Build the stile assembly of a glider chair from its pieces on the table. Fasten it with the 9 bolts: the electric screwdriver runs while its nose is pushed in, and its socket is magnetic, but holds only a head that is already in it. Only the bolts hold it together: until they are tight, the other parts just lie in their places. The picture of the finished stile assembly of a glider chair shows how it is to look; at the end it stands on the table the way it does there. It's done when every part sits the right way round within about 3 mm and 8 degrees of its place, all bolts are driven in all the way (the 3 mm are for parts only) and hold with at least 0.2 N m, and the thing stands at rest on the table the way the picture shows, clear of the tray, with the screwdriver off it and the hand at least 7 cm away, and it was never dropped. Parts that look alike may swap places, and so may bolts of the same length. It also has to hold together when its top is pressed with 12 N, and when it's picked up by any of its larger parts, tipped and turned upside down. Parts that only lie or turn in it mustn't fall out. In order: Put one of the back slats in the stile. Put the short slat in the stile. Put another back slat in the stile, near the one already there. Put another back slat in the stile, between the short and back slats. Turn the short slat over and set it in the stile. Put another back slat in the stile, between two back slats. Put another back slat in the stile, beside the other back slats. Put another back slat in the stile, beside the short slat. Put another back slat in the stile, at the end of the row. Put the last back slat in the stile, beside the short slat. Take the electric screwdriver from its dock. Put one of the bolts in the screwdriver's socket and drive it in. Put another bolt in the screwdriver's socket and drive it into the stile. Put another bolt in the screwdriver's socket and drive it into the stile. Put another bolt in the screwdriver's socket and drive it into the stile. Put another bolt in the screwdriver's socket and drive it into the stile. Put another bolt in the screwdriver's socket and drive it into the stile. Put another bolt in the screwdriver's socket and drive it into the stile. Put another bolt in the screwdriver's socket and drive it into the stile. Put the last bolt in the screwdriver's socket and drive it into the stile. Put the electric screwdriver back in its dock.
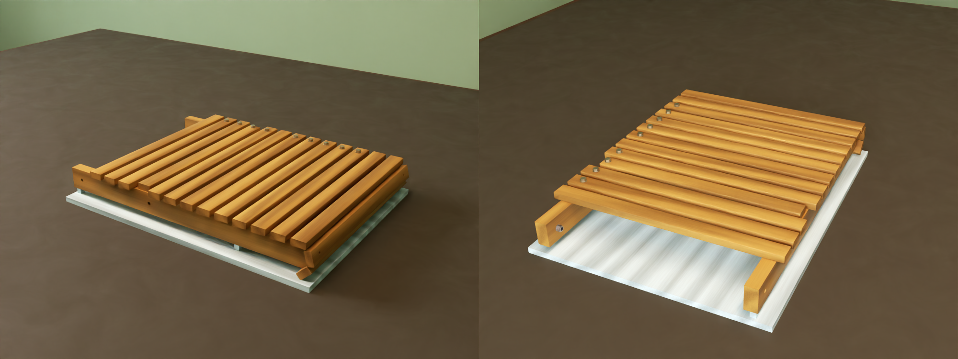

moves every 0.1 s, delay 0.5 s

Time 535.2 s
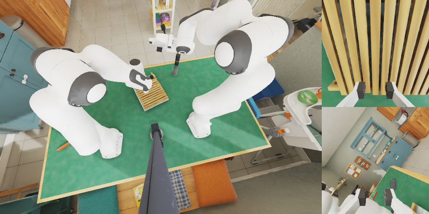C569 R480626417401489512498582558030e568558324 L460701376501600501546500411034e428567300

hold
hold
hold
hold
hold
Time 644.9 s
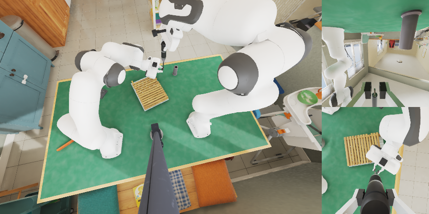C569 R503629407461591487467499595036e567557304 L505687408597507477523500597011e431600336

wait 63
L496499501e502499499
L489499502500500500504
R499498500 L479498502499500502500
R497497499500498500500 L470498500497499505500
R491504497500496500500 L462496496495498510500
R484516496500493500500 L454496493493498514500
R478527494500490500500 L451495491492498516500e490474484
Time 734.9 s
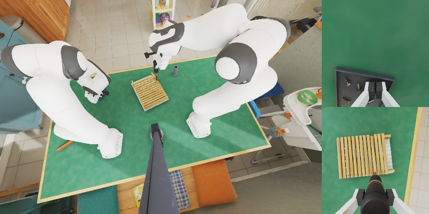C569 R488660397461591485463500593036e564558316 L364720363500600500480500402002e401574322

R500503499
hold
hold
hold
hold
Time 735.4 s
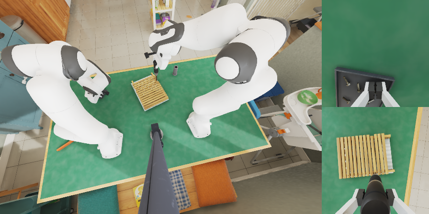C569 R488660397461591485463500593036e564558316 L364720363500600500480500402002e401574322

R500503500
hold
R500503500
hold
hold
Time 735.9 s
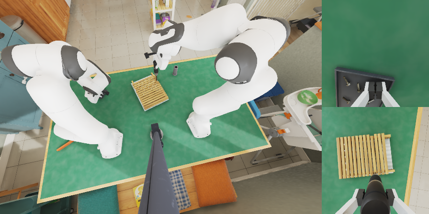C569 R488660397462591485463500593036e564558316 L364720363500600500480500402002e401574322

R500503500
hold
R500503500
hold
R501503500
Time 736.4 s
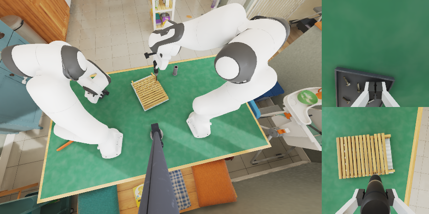C569 R488661397462591485463500593036e564558317 L364720363500600500480500402002e401574322

hold
hold
R500503499
hold
R500503500
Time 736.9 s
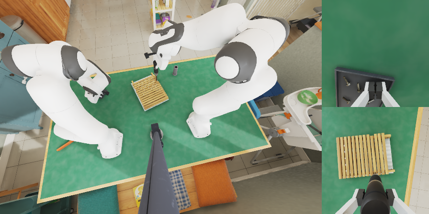C569 R488661397462591485463500593036e564558317 L364720363500600500480500402002e401574322

R500503500
hold
hold
R500503500
hold
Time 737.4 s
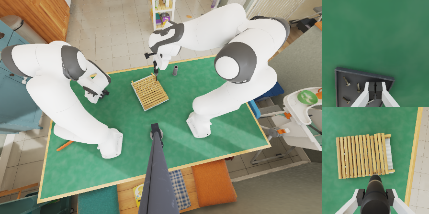C569 R488661397461591485463500593036e564558317 L364720363500600500480500402002e401574322

hold
hold
R500504499
hold
hold
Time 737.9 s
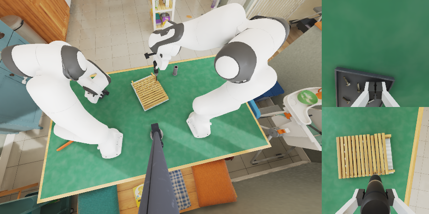C569 R488661397462591485463500593036e564558317 L364720363500600500480500402002e401574322

hold
R501503500
R501501500
R500499500
R500497500
hold
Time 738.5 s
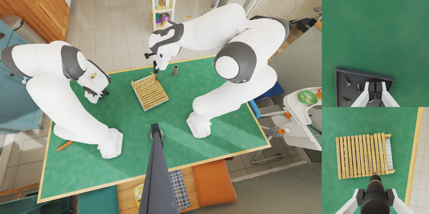C569 R488661397462591485463500593036e564558317 L364720363500600500480500402002e401574322

hold
R500501500
R500504500
R500506500
R500506500
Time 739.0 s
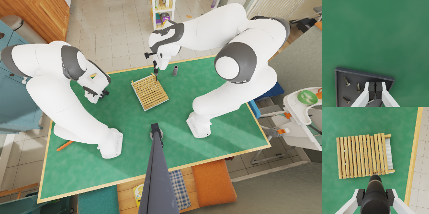C569 R488660397461591485463500593036e564558316 L364720363500600500480500402002e401574322

R500505500
R500505500
R500504499
R500501499500498500500
R500499499500497500500
R500498500500497500500
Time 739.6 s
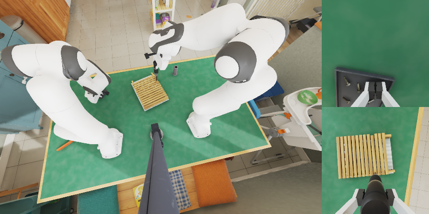C569 R488661397462591485463500593036e564558317 L364720363500600500480500402002e401574322

R500499499500498500500
hold
hold
R500500500
hold
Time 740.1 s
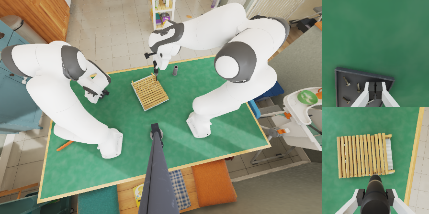C569 R488661397462591484461500592036e564558317 L364720363500600500480500402002e401574322

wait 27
R500499500
R500497500
R500496500
R500495500
hold
hold
hold
hold
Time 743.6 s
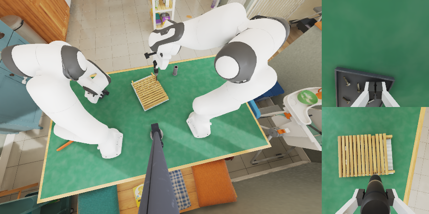C569 R488660397462591484459500591036e564558317 L364721363500600500480500402002e401574322

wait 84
L500496500
L501489500
L502482501500499500500
L504478501499498499500
L509480502498495498500
L517485505496491497500e510492485
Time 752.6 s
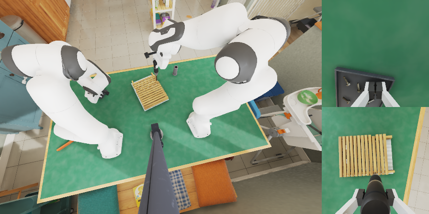C569 R488660397462591483459500591036e564558316 L364720363500600500480500402002e401574321

L524490507494488496500
L528493509493486494500
L531494509493484494500
L532494510492483494500
L533494511492484494500
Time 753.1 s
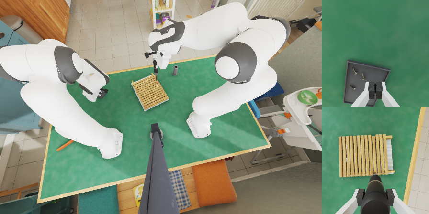C569 R488659397462591483459500591036e564558317 L367711364502600498486498401002e405568312

L532495511492484494500
L532496510491484495500e511504504
L531496510490484495500
L532495510490484495500
L532495510490484496500
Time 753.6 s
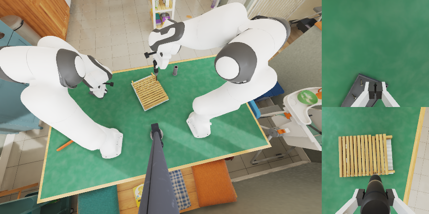C569 R488660397462591483459500591036e564558316 L382707369513598486515484402002e409567310

L532496510490485496500
L531496510489485496500
L531495510488485497500
L531494510488485497500
L532494510488486497500e511508508
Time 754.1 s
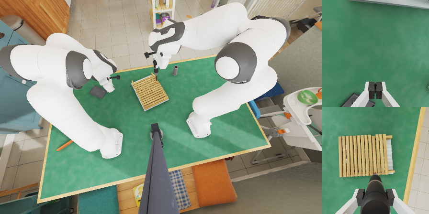C569 R488659397462591483459500591036e564558316 L400705374527593476541466415002e414569313

L531494509488486498500
L532495510487486499500
L532495511486486498500
L532495510486487498500
L531494511486487499500
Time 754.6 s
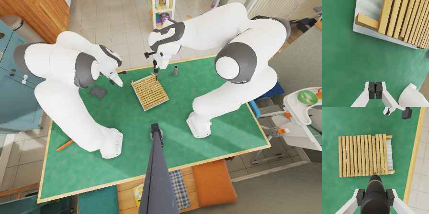C569 R488659397462591483459500591036e564558316 L417702379540585466560447440002e418573317

L531494511485488500500
L531495510485488499500
L531495509485489499500e509514511
L531494510484489500500
L531494510484489501500
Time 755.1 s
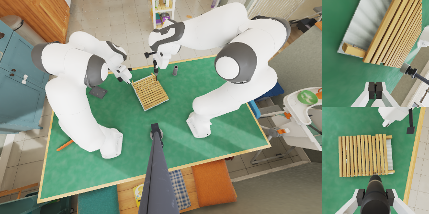C569 R488659397462591483459500591036e564558316 L434699384552574457570435472002e422578322

L530495511484490500500
L530495510484490500500
L531495510483491501500
R500495500 L532494510483491501500
R500488500 L532495510483492501500
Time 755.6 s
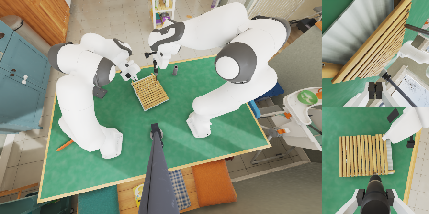C569 R488659397462591483459500591036e564558316 L451696390561561449574433507002e426585327

R501480501 L531495511483492501500e506519511
R502474501500499500500 L531495511482493502500
R504470503500497500500 L531495510482493502500
R508467506500494500500 L530495510482493502500
R515465510500491500500 L531495510482494501500
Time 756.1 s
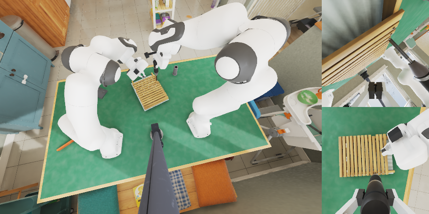C569 R488658397462591483460500591036e565558315 L468693395568546443572443540002e428594333

R521462514500486500500 L531494511481495501500
R525461517500484500500 L530494511481495502500
R525462517500484500500 L530495511482496502500
R520473514500487500500 L528495510484496502500
R514491510499491500500 L523496508486496502500
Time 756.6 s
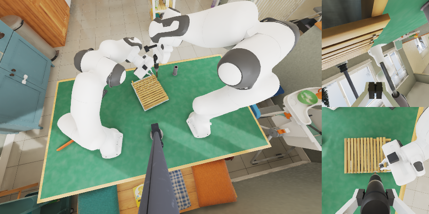C569 R491644398464591481454500589036e566557310 L485690400574530439567464565002e430605339

R508506506499495500500 L517497507489497501500
R503512503 L512499505492498500500
R500509501 L507499503496498500500
L503499501
L500499501500500500500
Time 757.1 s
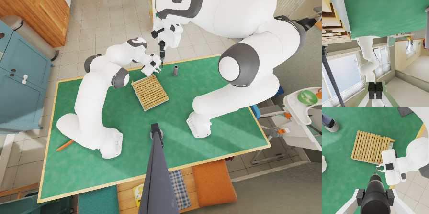C569 R502627406470591473433499574036e568557313 L500687406577513437564491576002e431617344

L500500500
R500499500
hold
hold
hold
